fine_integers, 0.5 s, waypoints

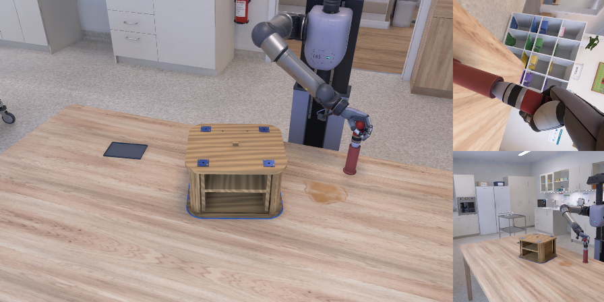R 475 205 168, 65 44 -62, -51 86 7, 0, tips 11 42 100, 17 40 102, 2 39 102, -10 40 102. Base. Camera 1751 144 912, -79 -26 -56, -32 95 1
47518,20477,16770,-5645,21903,3638,0,1137,4154,10041,1733,3975,10187,233,3905,10243,-1025,4016,10212,0,0,0

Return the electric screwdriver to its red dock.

47463,20521,16532,-5666,21928,3614,0,2527,6707,8261,1626,1961,8878,464,3321,9883,-1026,4029,10219,2,0,-1
